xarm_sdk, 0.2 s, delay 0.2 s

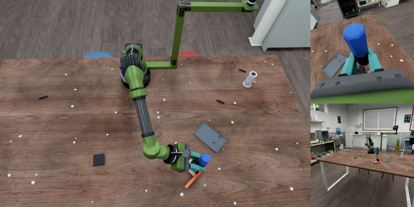R 560 260 191, 14 87 -47, 99 -15 0, 33. Camera 773 56 1013, -51 4 -86, 4 100 2
arm.set_servo_cartesian([559.9, 260.2, 190.5, 179.4, -61.9, 81.8])
arm.set_gripper_position(294)

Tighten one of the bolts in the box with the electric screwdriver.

arm.set_servo_cartesian([557.3, 260.9, 178.0, 180.9, -61.9, 80.7])
arm.set_gripper_position(3)
